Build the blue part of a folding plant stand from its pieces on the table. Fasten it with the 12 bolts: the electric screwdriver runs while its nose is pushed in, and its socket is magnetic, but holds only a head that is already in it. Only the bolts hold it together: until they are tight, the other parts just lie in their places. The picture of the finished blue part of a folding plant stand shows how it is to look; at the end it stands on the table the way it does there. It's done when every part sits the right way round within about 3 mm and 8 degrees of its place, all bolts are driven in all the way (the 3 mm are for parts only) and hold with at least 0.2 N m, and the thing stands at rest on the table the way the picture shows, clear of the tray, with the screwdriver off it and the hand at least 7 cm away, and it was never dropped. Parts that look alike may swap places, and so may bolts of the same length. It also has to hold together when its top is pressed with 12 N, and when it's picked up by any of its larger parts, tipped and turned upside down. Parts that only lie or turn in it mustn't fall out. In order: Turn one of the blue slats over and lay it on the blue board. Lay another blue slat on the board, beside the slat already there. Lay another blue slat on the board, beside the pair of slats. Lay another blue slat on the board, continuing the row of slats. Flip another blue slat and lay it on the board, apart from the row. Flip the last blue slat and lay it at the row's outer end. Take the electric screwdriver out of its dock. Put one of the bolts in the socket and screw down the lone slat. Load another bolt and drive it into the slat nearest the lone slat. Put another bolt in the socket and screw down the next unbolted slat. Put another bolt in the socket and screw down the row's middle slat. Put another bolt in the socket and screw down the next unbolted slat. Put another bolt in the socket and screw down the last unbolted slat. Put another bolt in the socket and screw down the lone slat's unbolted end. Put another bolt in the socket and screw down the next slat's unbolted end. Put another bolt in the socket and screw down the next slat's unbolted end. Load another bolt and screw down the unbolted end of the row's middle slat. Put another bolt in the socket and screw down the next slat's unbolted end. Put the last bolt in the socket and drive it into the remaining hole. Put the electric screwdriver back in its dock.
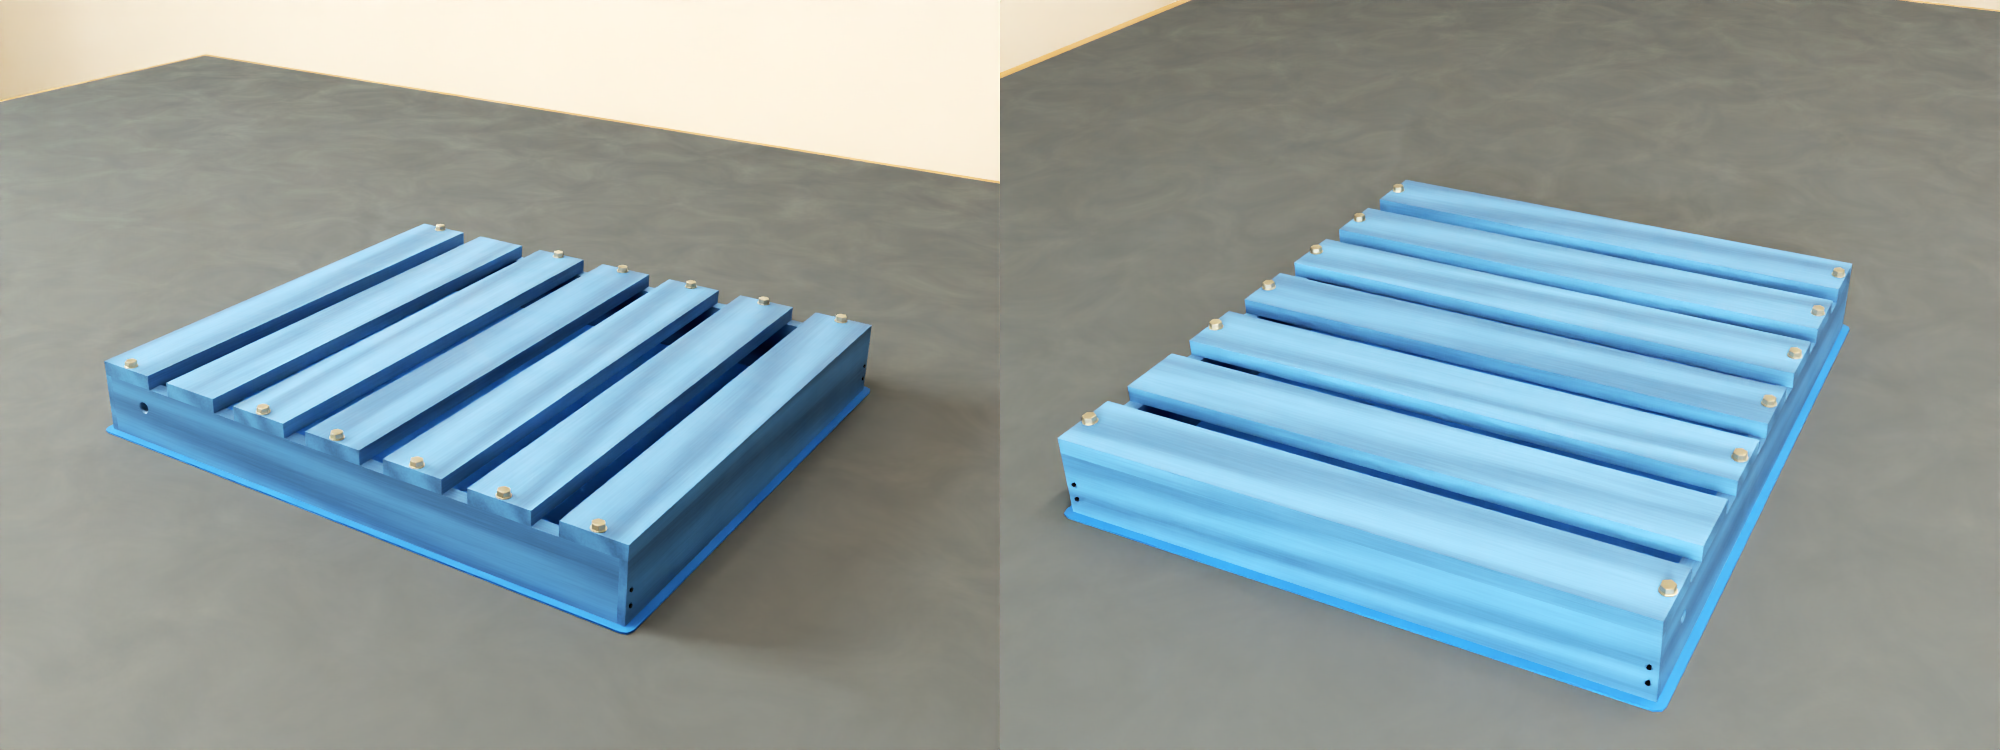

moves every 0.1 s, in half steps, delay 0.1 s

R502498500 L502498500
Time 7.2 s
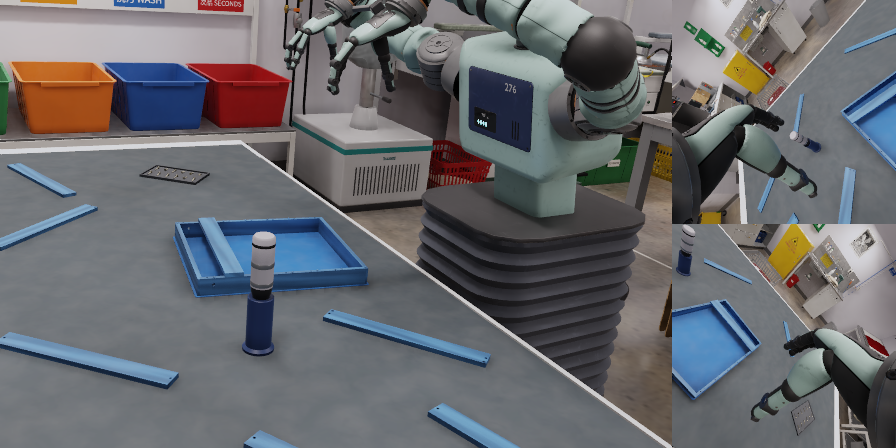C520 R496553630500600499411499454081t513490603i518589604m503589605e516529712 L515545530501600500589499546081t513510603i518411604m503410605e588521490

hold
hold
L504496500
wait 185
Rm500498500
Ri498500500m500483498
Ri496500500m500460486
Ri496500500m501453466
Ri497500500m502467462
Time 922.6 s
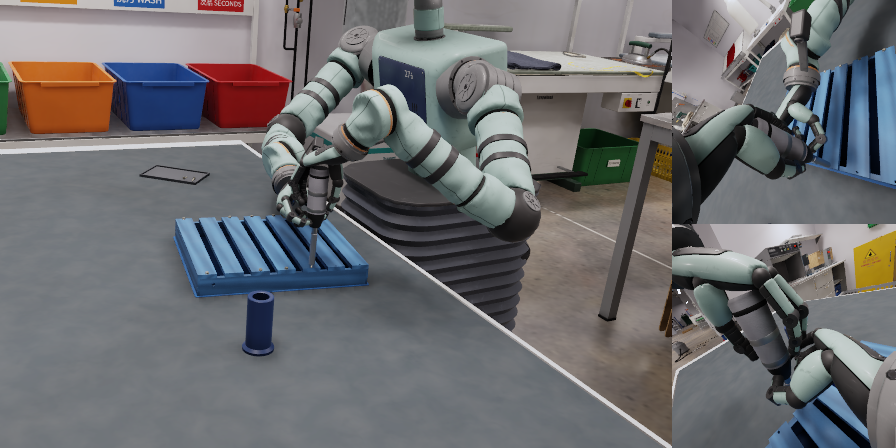C520 R504609551572539443438500421011t514523590i515555591m505538553e482598668 L502600553498600501592502461037t513486604i520436606m506437605e585595544

L500494504498500498500
L500496506496500496500
L500498504498498496500
Ri502486493 L502500504
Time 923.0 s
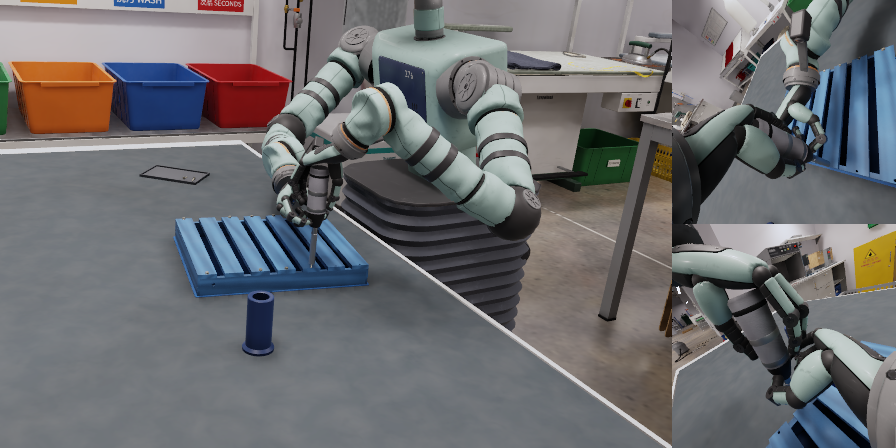C520 R503609551572539443438500421011t514523590i515555591m505538553e482598668 L502599553500600499592500461037t513486604i520436606m506437605e584593543

R502496502 L502502504500500498500
R502498502 L500504504
R502500504 L500506502
R502502504e496494498 L502508502
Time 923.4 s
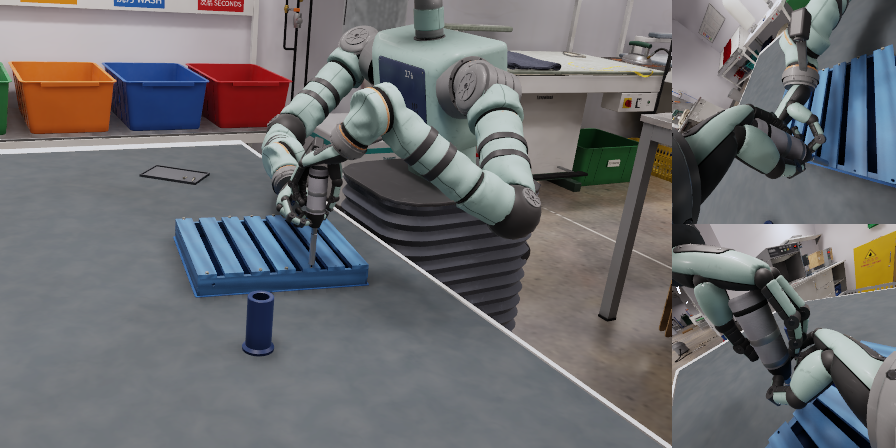C520 R503610551572539443438500421011t514523590i515555591m505538553e482598668 L502600553501600499592499461037t513486604i520436606m506437605e584594544

R502502502e492488498 L502508502
R502502502e490488498 L500508500
L500508500
R502500502
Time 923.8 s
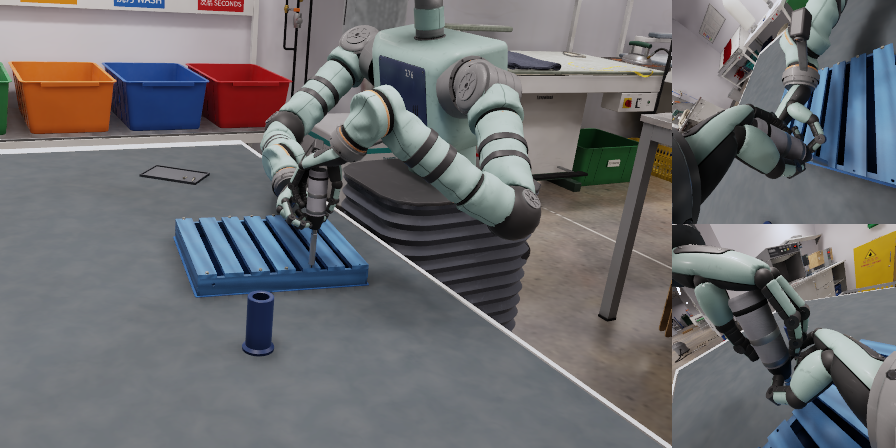C520 R504611552572539443438499421011t514523590i514555591m505538553e480597668 L502601553500600499592500461037t513486604i520436606m506437605e585594544

hold
Li500506500m500505500
hold
Li500506500m500505500
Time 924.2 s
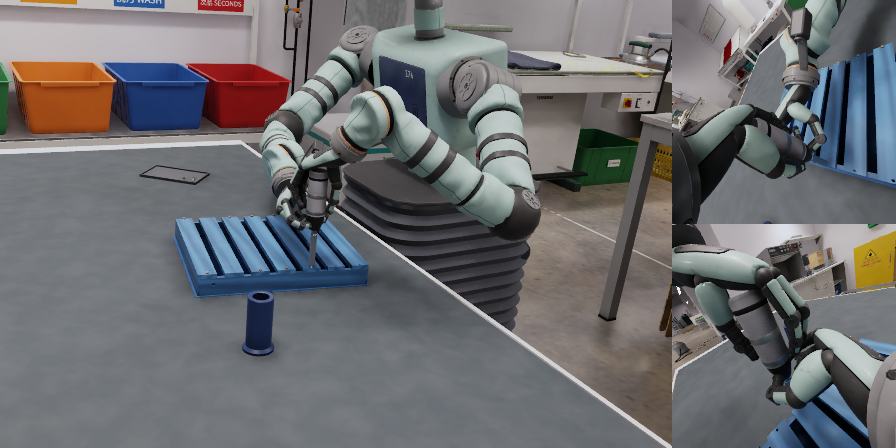C520 R504611552572539443438499421011t515523590i515555591m505538553e480597668 L502601553500600499592500461034t513486604i520439606m506439605e585594544

Li500506500m500505500
L502504502t500499500i500502500m500501500
Lt501489498i499505498m499504498
Lt501480496i499509497m499509496
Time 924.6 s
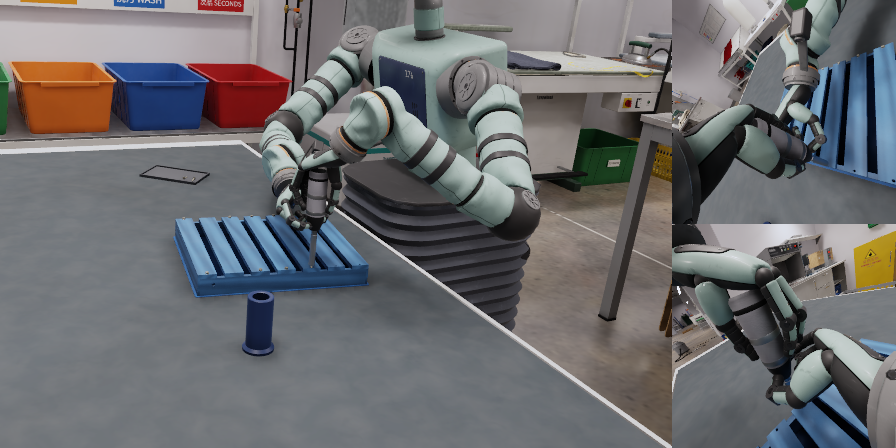C520 R504611552572539443438500421011t515523590i515555591m505538553e480597668 L502601553500600500592500461031t513485604i520443606m506442606e585595544

Lt502475493i498513496m499513495
hold
Lt502476493i498514496m500513495
R502498502 L500504502
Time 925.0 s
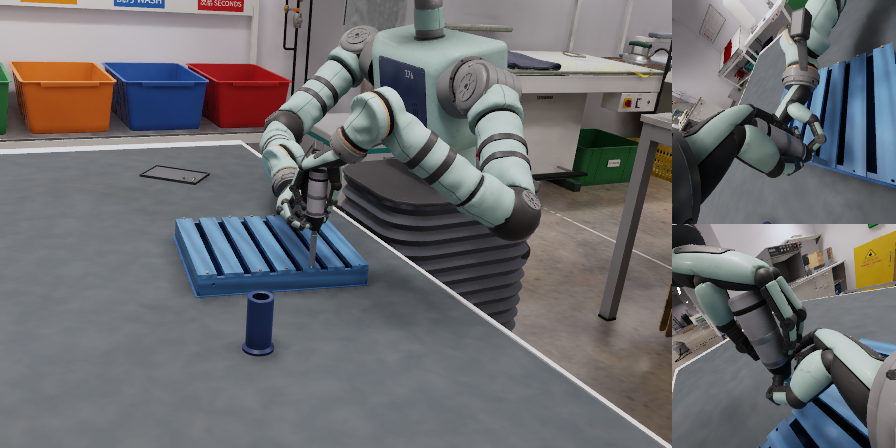C520 R504611552572539443438500421011t514523590i515555591m505538553e480597668 L502601553500600500592500461026t513482604i520443605m505443605e585595544

hold
L502504500
L502504500t502475492
R502498502
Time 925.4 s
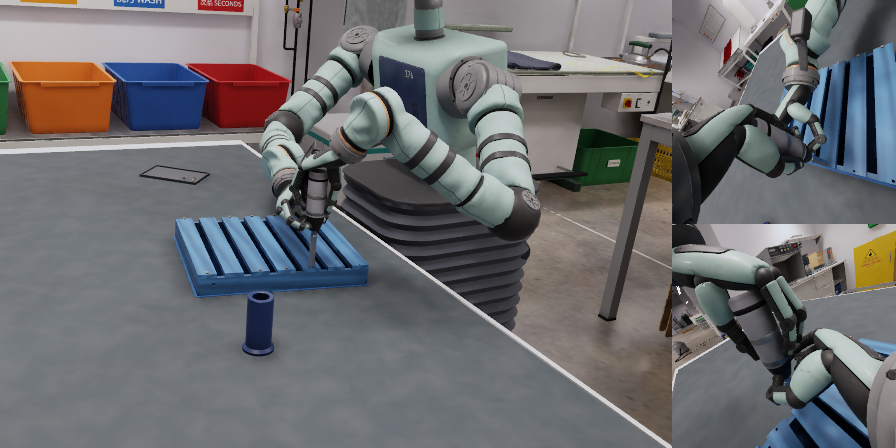C520 R504611552572539443438500421011t514523590i515555591m505538553e480597668 L502601553500600500592500461026t513482604i520444605m505443605e585595544

R502498502 L502506502
hold
R502498502
hold
